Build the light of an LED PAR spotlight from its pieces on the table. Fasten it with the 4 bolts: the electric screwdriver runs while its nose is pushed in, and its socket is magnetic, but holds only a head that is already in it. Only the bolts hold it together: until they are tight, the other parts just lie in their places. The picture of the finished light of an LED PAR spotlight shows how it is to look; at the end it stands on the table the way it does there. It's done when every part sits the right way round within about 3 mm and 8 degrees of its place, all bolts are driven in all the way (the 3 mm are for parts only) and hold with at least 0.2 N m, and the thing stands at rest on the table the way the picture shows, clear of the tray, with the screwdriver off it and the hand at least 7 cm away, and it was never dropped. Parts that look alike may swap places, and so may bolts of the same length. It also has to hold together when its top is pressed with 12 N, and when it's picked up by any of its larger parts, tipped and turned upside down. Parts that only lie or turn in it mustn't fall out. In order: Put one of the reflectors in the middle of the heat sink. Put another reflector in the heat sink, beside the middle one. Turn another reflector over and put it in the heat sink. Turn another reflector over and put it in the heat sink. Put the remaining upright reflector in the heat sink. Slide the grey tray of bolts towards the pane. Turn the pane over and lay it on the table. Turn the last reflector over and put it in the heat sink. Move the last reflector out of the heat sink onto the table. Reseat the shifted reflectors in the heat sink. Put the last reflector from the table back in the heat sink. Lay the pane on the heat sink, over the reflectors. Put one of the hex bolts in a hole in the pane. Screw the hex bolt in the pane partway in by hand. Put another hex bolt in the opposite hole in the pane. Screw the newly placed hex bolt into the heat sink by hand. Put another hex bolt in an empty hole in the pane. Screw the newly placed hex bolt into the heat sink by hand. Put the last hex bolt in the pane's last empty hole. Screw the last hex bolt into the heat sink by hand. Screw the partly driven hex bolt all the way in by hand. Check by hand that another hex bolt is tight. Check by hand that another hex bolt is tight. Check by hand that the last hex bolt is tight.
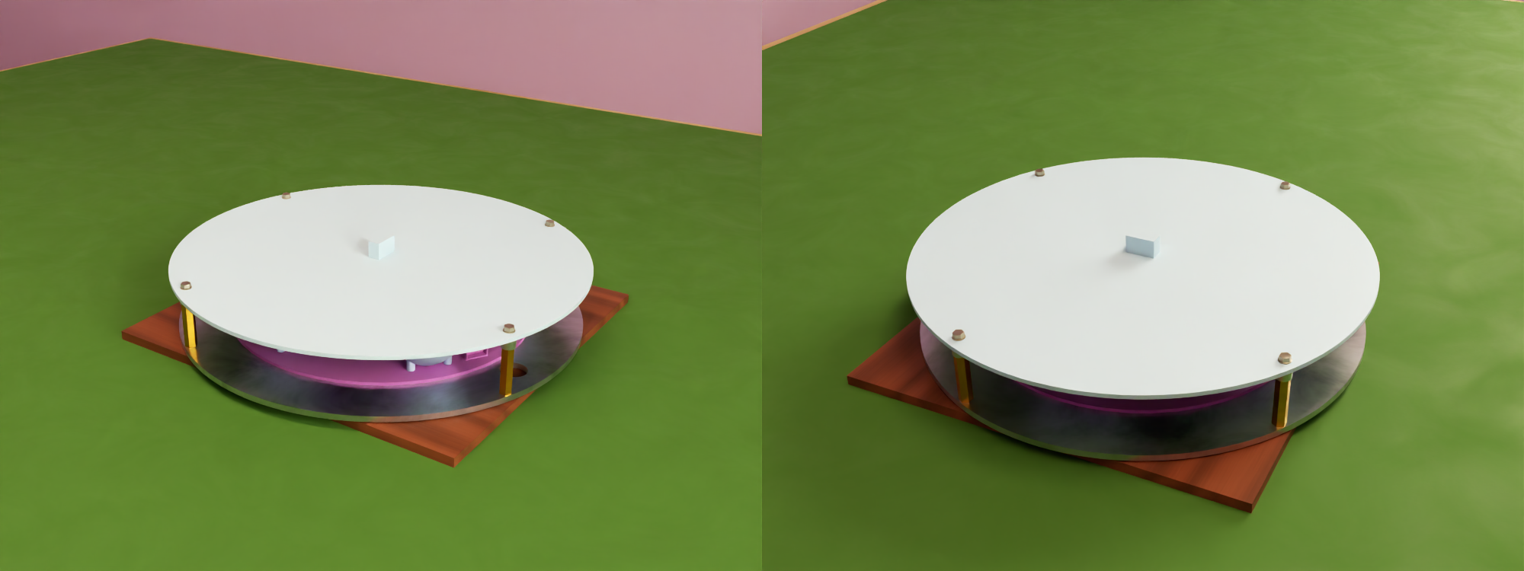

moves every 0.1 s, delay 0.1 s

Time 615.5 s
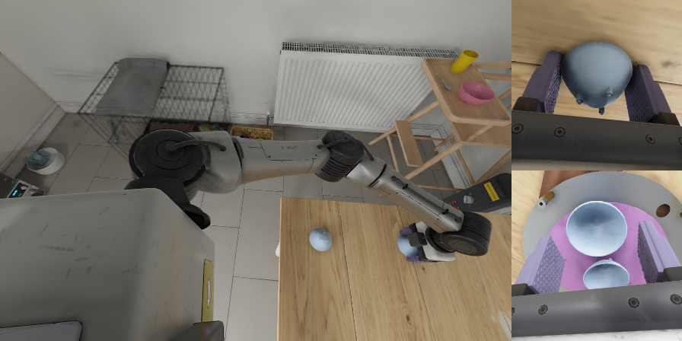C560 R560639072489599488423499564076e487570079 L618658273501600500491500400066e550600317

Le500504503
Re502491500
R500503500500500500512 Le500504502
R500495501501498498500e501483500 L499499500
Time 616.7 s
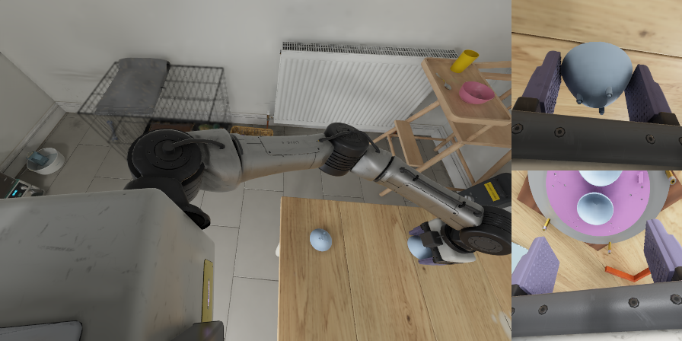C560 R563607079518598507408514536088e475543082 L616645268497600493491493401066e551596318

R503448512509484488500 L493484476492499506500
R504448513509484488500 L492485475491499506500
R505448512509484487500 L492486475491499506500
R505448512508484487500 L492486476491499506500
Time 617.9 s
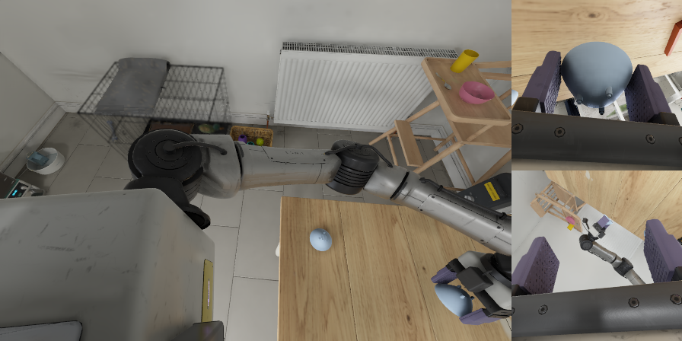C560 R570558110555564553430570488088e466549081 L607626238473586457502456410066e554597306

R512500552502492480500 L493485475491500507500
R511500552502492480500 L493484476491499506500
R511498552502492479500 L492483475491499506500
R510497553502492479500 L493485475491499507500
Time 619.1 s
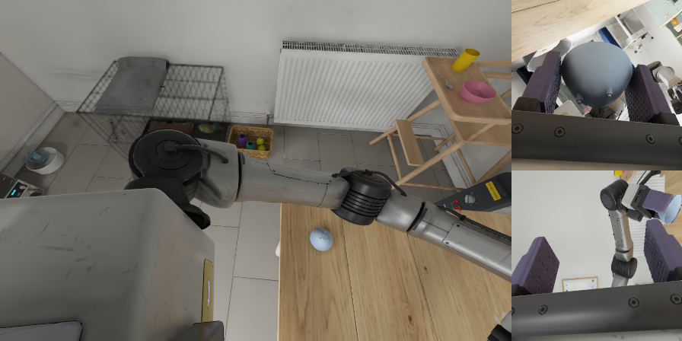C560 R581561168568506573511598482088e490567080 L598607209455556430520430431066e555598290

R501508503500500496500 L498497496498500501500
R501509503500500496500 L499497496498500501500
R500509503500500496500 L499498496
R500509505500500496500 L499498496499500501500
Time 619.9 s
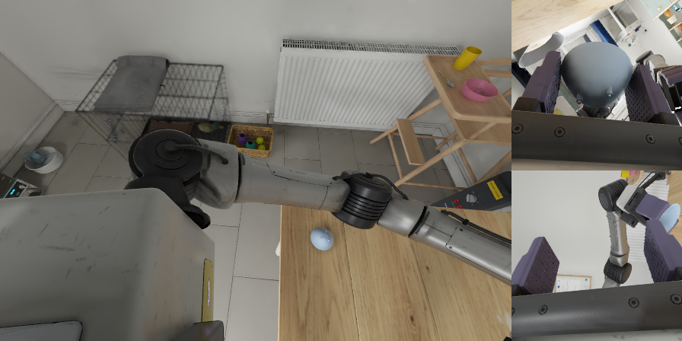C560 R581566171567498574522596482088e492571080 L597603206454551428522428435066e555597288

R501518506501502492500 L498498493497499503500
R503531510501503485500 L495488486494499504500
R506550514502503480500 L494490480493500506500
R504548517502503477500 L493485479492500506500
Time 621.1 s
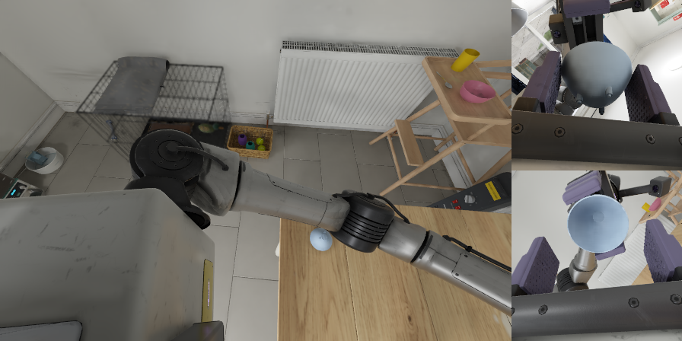C560 R588597187561461569567572481088e496634109 L593594191449529419534421450066e554600278

hold
hold
R500500500
hold
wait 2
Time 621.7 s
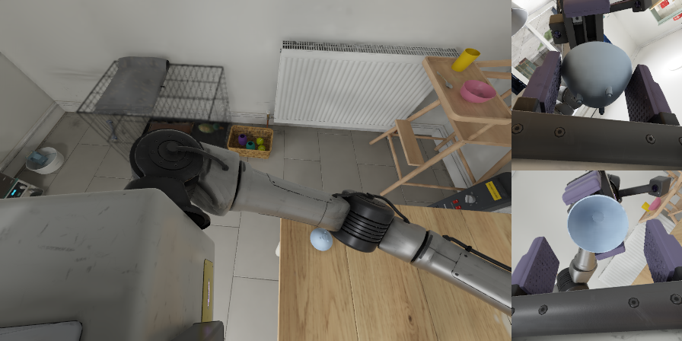C560 R588597187561461569567572481088e496634108 L593594191449529419534421450066e554600278

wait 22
R505498505
R510495510
R512493513
R511493513500499500500
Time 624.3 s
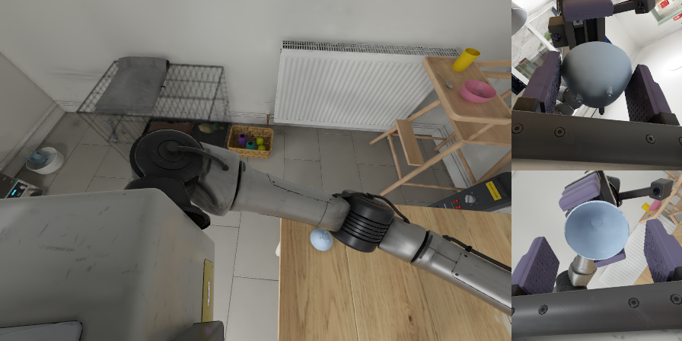C560 R591595190561461569567572481088e500634110 L593594191449529419534421450066e554600278

R508495510
R505496507
R503498505
R503498504
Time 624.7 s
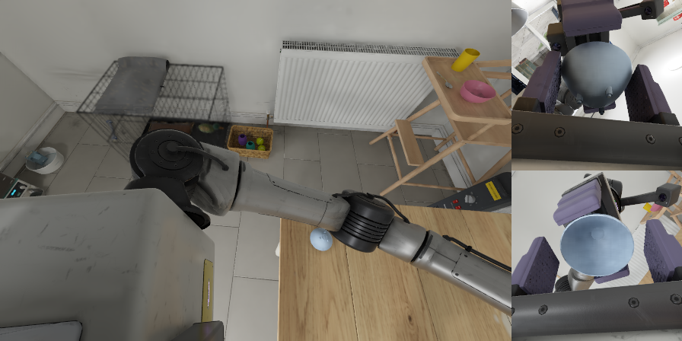C560 R593594194560461570567572482088e505633112 L593594191449529419534421450066e554600278

hold
R502499502
R501500501499500500467
hold
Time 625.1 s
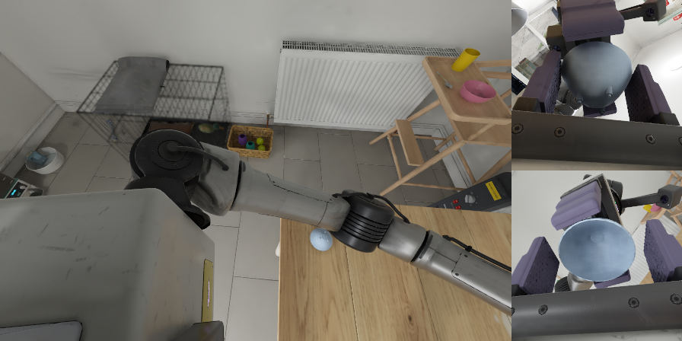C560 R594593195560462570567572482088e506633112 L593594191449529419534421450066e554600278

hold
hold
hold
hold
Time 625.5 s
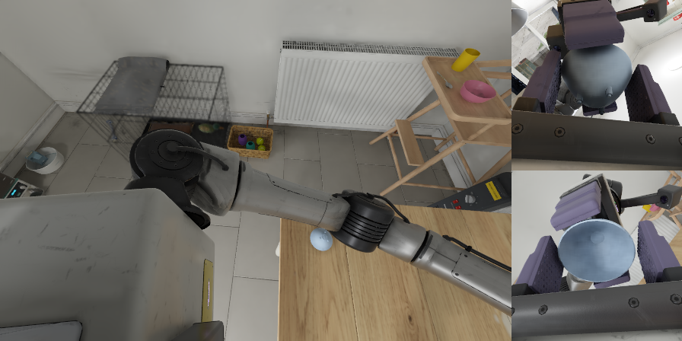C560 R594593195560462570567572481067e507633112 L593594191449529419534421450066e554600278

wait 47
L500499500500500501522
hold
hold
R500500500 L500500500
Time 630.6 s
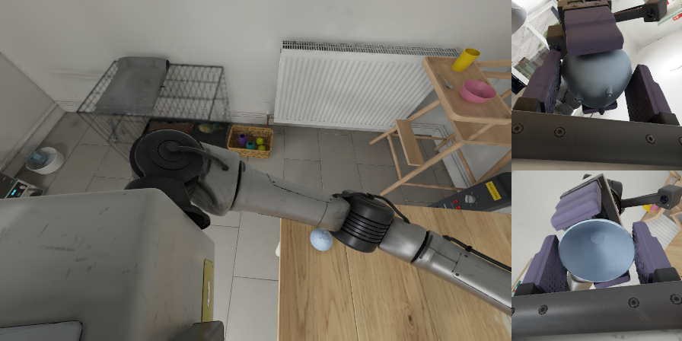C560 R594593195560462570567572481066e507632112 L593594191449529419535421450071e554600278

hold
hold
R499500499 L501499502
R496502496 L505497507
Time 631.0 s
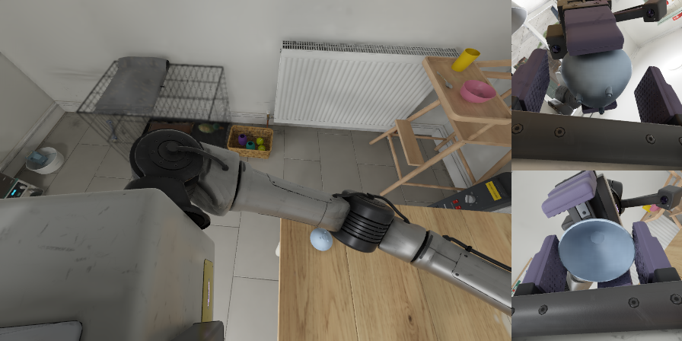C560 R594593195560462570567572481066e506633112 L593594191449529419535421450088e554600278

R493504492 L509495513
R491506489 L510495517
R491506489499499500500 L510495516
R492506488494499498500 L506497510
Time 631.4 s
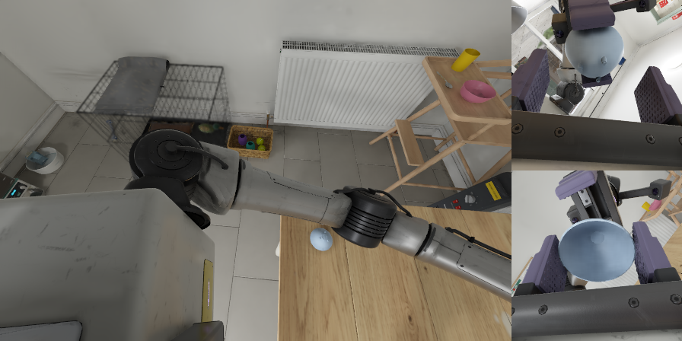C560 R591595191560462571567572481066e501632109 L597592198449528419535421450088e555598280

R493507485488499496500
R491509478480499494500 L500500500
R488513473475499494500
R487514470472499493500
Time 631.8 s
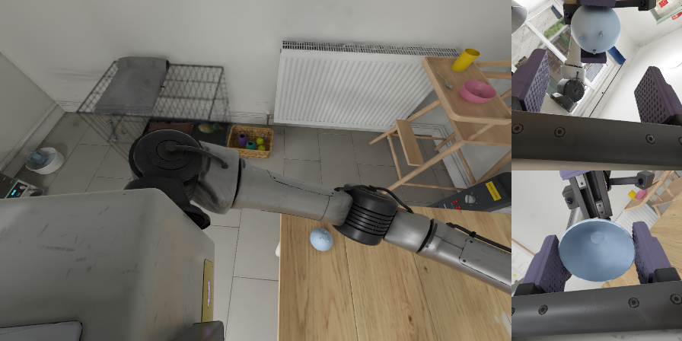C560 R587599182557477579572560465066e497617095 L597592199449529419535421450088e555597281

R487515470471498493500
R488515469471498492500
R488516469471498492500
R488516468471497492500
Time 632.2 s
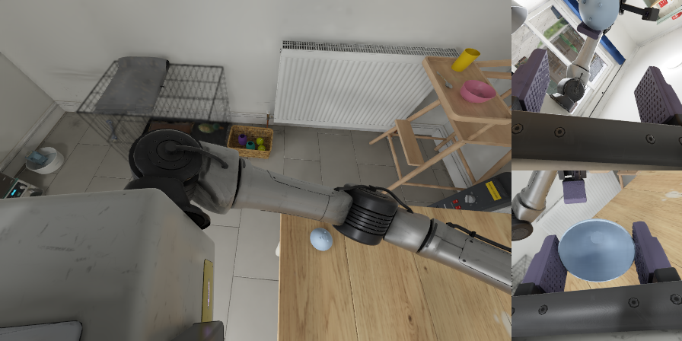C560 R582606169554506584578533447066e491592083 L597592198449529419535421450088e555597281

R488516467471495492500
R488516466472492493500
R487515467473489493500
R486514466474486493500
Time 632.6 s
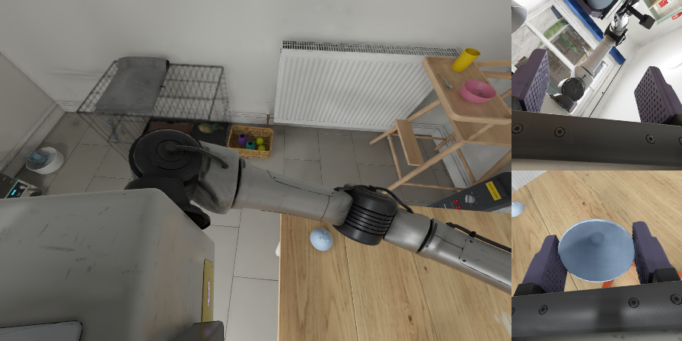C560 R577612155547534581586502449066e489567080 L597592198449529419535421450088e555597281

R485514466475485494500
R485514466475484494500e502457505
R485515467475484494500
R486515466475484494500
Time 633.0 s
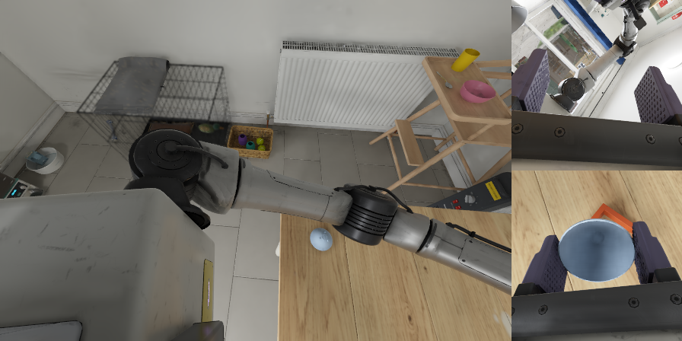C560 R570618141534558574594479473066e489550081 L597592198449529419535421450088e555598281

R486515465476484495500 L500501500
R487513464477482496500
R486513464478479497500
R486513465480477499500
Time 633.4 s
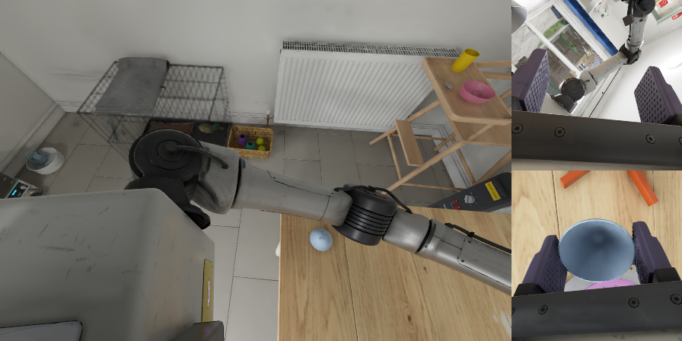C560 R565624126521579558595469508066e491540084 L597593198449529419535421450088e555598281

R485513465482476501500
R485513465483476502500
R485514466483476503500
R485514465483475503500
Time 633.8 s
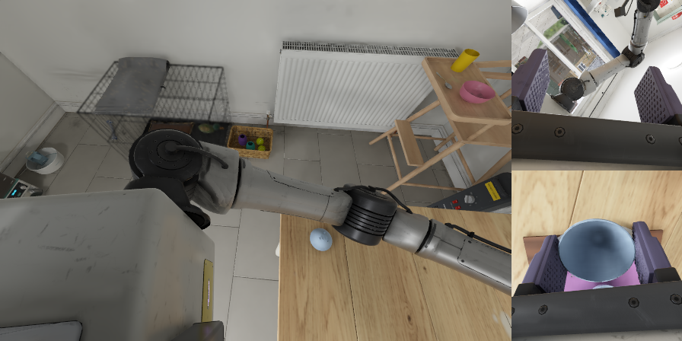C560 R559629112502592540586478546066e494536086 L597593198449529419535421450088e555598281

R486514465483475502500
R488515467485477502500
R490517472487480502500
R493518480490487501500
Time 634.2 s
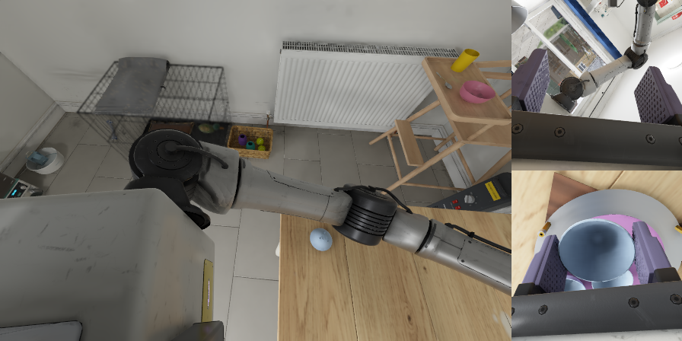C560 R554635099489598518566494575066e499535088 L597593198449529419535421450088e555598281

R496517488494493500500
R498514495497497500500
R500511498499498500500
R501507500
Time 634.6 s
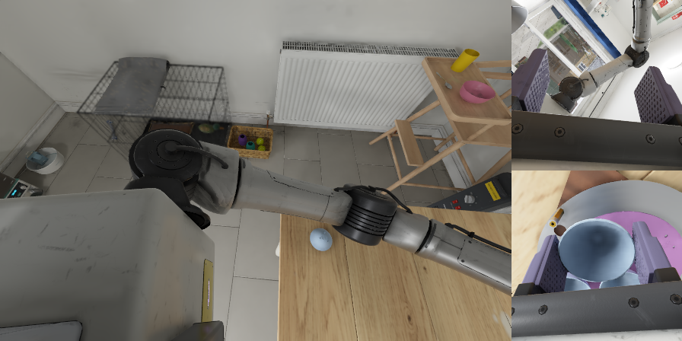C560 R553641095487599511560499580066e501538088 L597593198449529419535421450088e555598280

R500505500
R500503500
R499503500
hold
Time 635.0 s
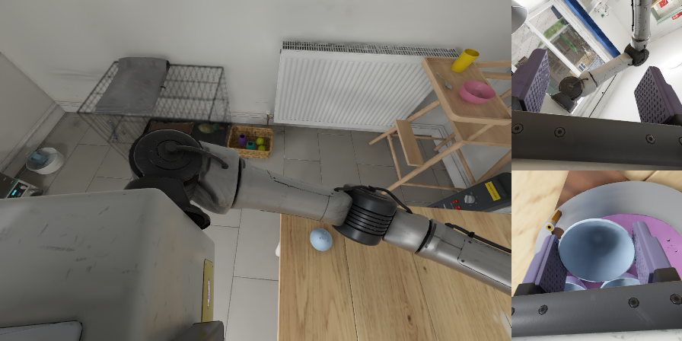C560 R553643095487599511560498580066e502539087 L597593198449529419535421450088e555598280

hold
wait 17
R502500499500500502500
R504501498501500505500
R505502497503500507500
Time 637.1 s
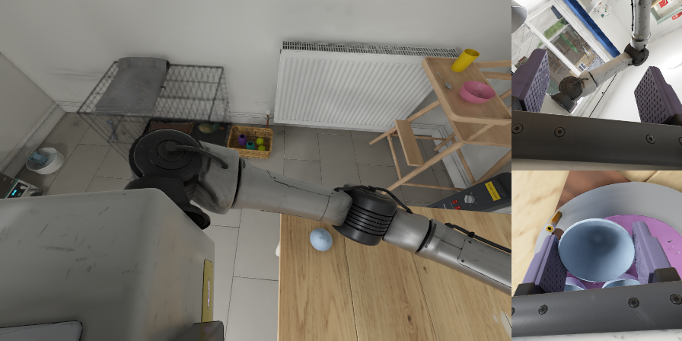C560 R553643095485598512560500580066e503540087 L597593198449529419535421450088e555598281

R505503496503500508500
R504504496503500507500
R504507498502500506500
R502508499502501504500
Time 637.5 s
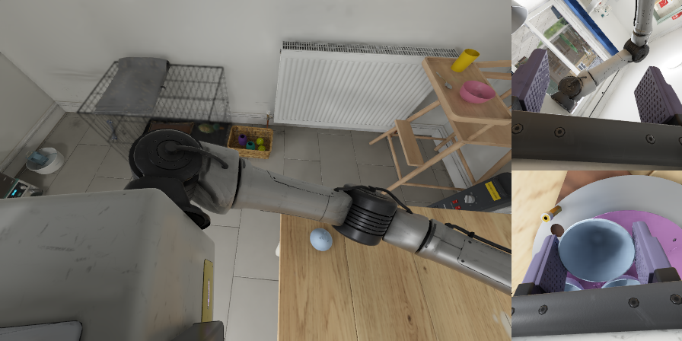C560 R555645094475596516560502580066e507546087 L597593198449529419535421450088e555598281

R501506500501500502500
R500504499
R500503499
R501502500
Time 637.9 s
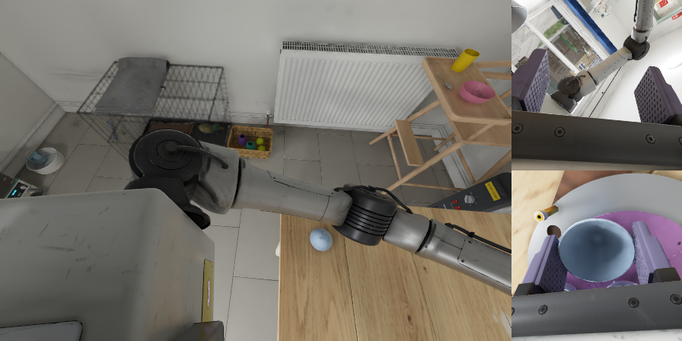C560 R555647093472595517560503580066e508548087 L597593198449529419535421450088e555598280

R502502501
R502502500
R501502499
R500502498
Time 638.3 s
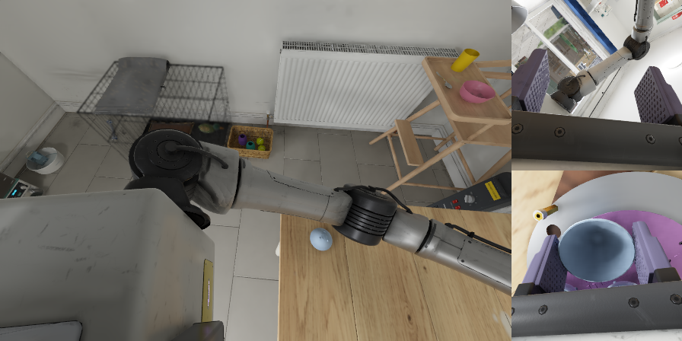C560 R556647093472595517560503580066e509548087 L597593198449529419535421450088e555598281

R501502500
hold
R500501499
R500500498
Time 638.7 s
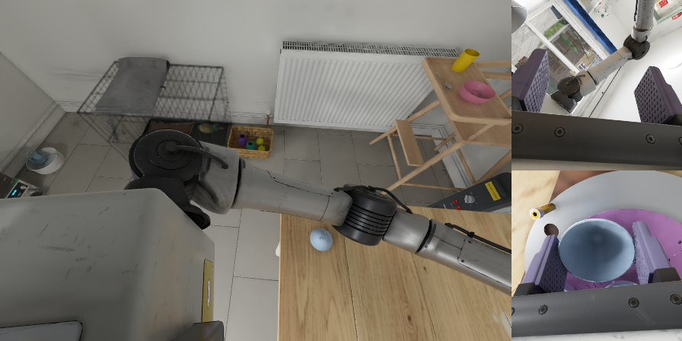C560 R556648093472595517560503580066e509548087 L597593198449529419535421450088e555598281

R501500499
R502501500
R501500499
hold
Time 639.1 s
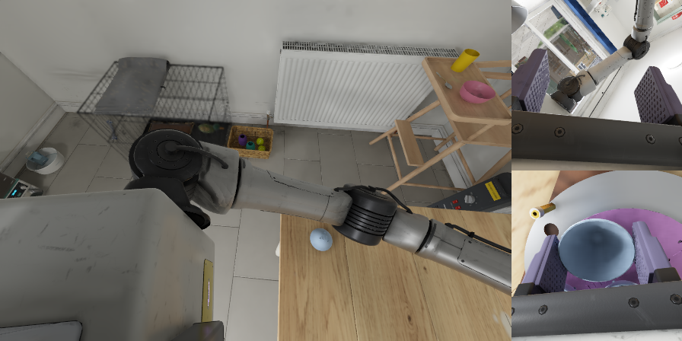C560 R556648093472595517560503580066e509548087 L597593198449529419535421450088e555598281

R500501500499500499500
R499501500498500497500
R498501500497500494500
R498502501497500493500
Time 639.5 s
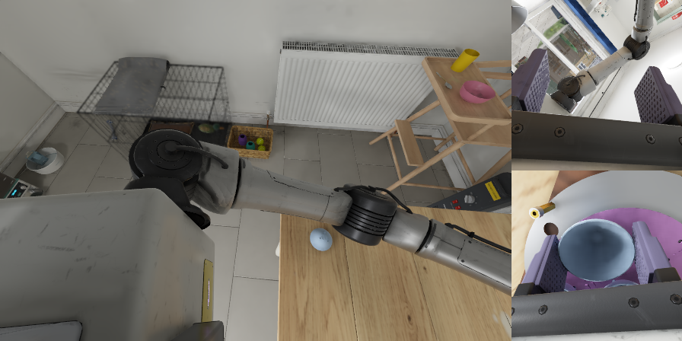C560 R556648093475596516560503580066e507547087 L597593198449529419535421450088e555598281

R497502500497499493500
R498502500498498494500
R498502500498497494500
R498502500498499496500
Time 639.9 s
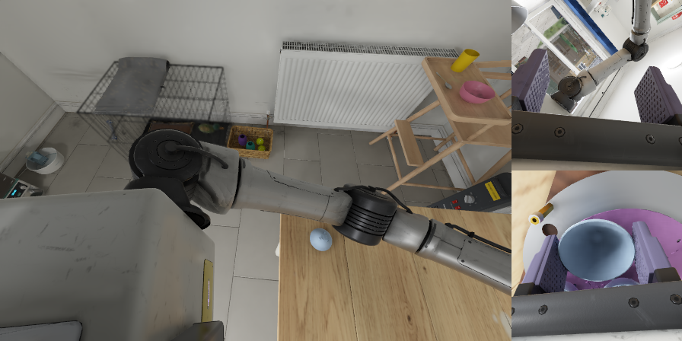C560 R555648093485598512559500581066e504545086 L597593198449529419535421450088e555598281

R498503501499505497500
R499503501500506499500
R499503500500500500500
R499502500500496501500
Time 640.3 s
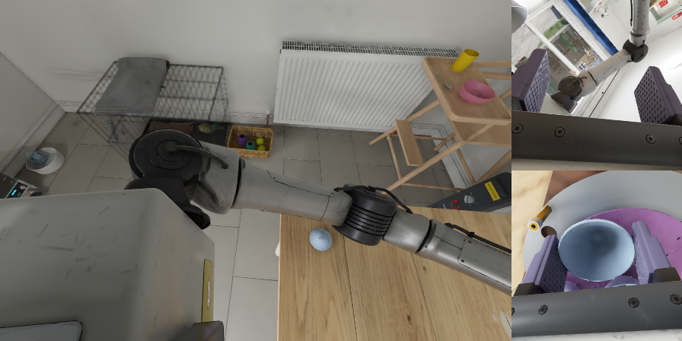C560 R555648094489599511562498579066e503544086 L597593198449529419535421450088e555598281

R499502500500499501500
R499502500500502501500
hold
R499502500500500502500
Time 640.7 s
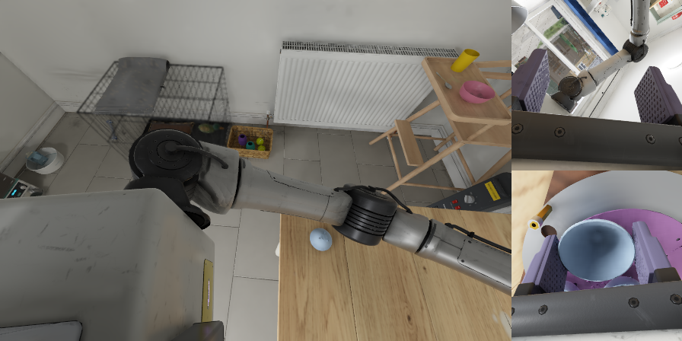C560 R555648094488599510561499579066e503544086 L597593198449529419535421450088e555598281

hold
hold
hold
hold
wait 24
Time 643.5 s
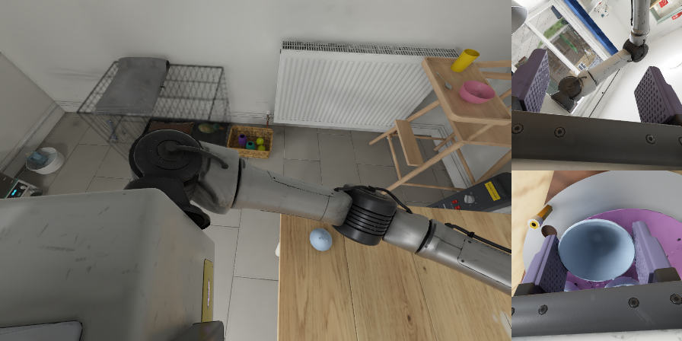C560 R555648094487599510561499580066e504545086 L597593198449529419535421450088e555598281

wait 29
R499502500500500500514
R499502500500500500510
hold
R499502501
L500500501500500499500
R500499500 L496504507500502495500
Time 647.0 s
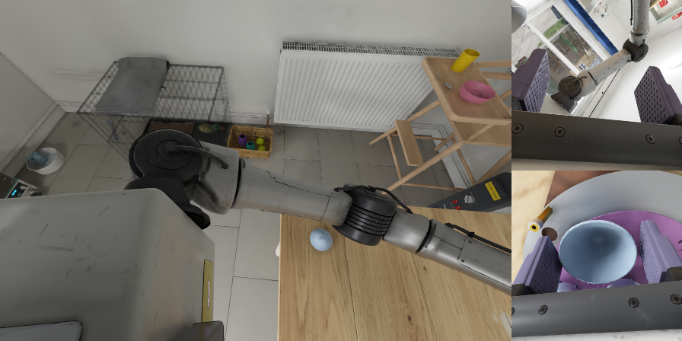C560 R555649094487599510561499580076e504545086 L597593198449529419535421450088e555598281

R500498500 L492509515500505490500
R500497500 L487515527499508484500
R499497500 L484520536499511479500
R499497500 L482524540499512477500
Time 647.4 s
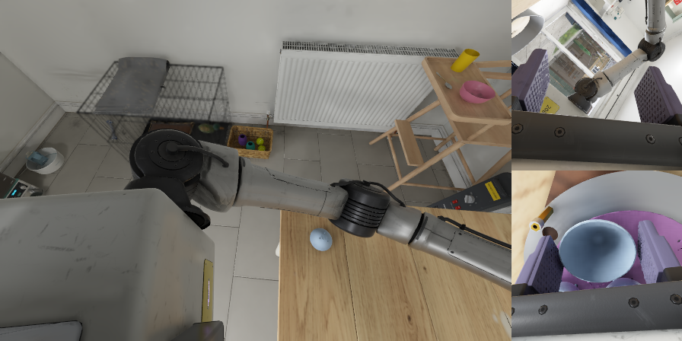C560 R555648094487599510561499580076e504544086 L593597206448537423516416448088e553603290

R500497500 L481524540499513475500e491514541
R501496500 L481524541499513475500
R500495501 L481524542499514475500
R500495500 L482525541499514475500
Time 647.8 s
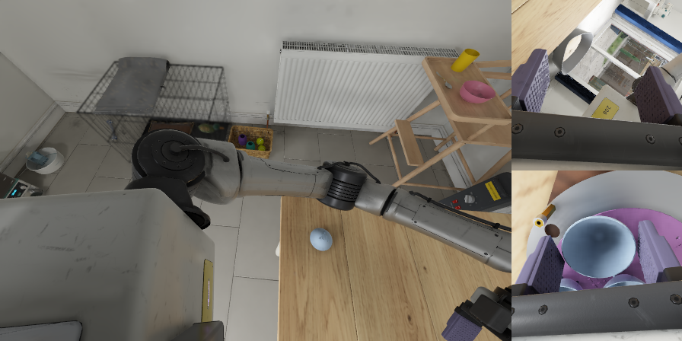C560 R555646094487599511561499580076e503543087 L586606223452554431477416450088e549609307

R500494500 L482525540500514474500
R500494500 L482524541500514475500
R500494500 L482522542500515476500
R500494499 L482523542501517479500
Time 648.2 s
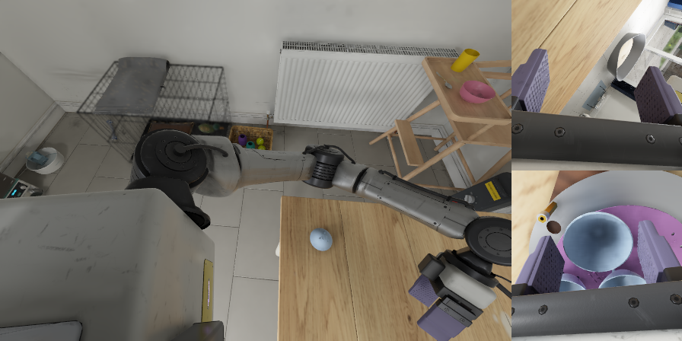C560 R555644094487599510561499580076e502541087 L578617240462570439440431459088e540614324

R500494499 L482523542503519480500
R500494500 L482523542504521482500
R500494501 L482522543505522483500
R500494500 L482522543505523483500
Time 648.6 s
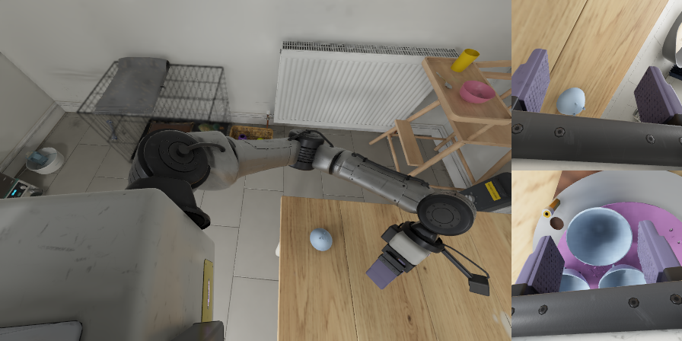C560 R555641094487599510561499580076e502539087 L570626257468582452414454478088e531615338

R500495500 L482521542505522483500
R500496500 L482522542505522483500
R500496500 L483522541505522483500
R500496500 L483521540505522483500
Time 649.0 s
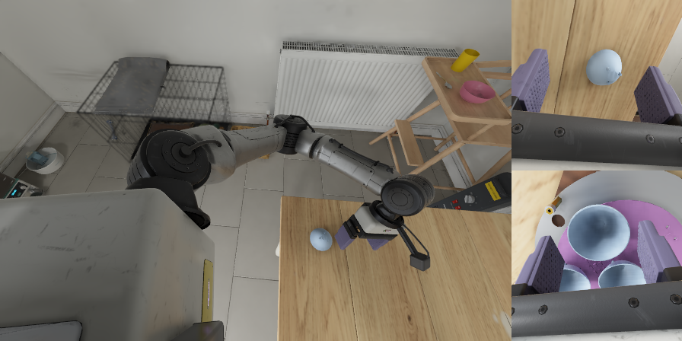C560 R555639094487599510561499580076e501538088 L563635275477592467403478506088e520613351

R501496500 L484520538505521484500
R500497501 L487517532505517487500
R500498500 L492513523503513490500
L496507512502507494500
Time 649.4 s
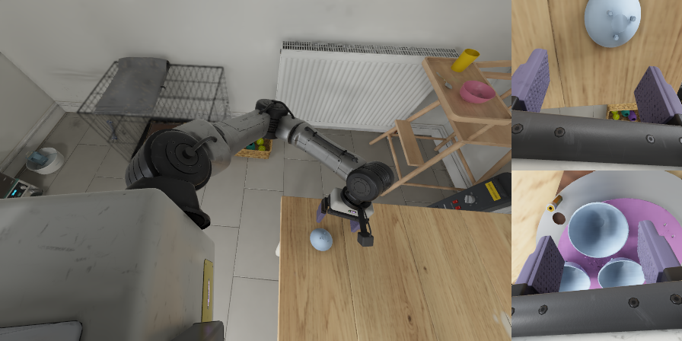C560 R555638094487599510561499580076e501537088 L557643290490597478405497531088e508610362

L498503505
L500500501500500500500
L500500500
hold
